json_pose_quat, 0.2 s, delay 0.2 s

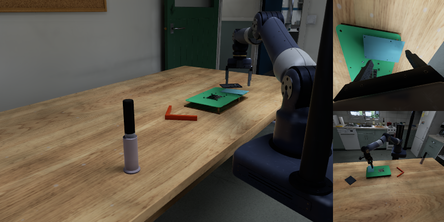R 602 -345 85, -8 9 -99, -72 -69 0, 94. Base. Camera -328 726 417, 78 -54 -33, -57 -82 -1
{"arm": {"position": [0.602, -0.345, 0.085], "rotation": [0.024, -0.919, 0.390, 0.055], "gripper": 0.094}, "base": [0.000, 0.000, 0.000]}

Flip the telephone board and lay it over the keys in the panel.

{"arm": {"position": [0.597, -0.348, 0.085], "rotation": [0.064, -0.790, 0.604, 0.083]}}
